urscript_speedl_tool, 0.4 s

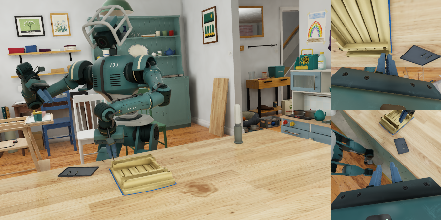R -588 144 1444, 59 77 -26, -23 -15 -96, 24. L -245 358 1166, -2 91 40, -100 -1 -3, 6. Base. Camera 447, -1 16 99, 100 8 0

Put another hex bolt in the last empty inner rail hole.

speedl(in_tool([0.000, 0.000, 0.000, 0.00, 0.00, 0.00]), a=5) # right
rq_move(200) # right
speedl(in_tool([0.015, -0.011, 0.025, 0.01, -0.04, -0.03]), a=5) # left
rq_move(255) # left
set_base([0.000, 0.000, 0.000])
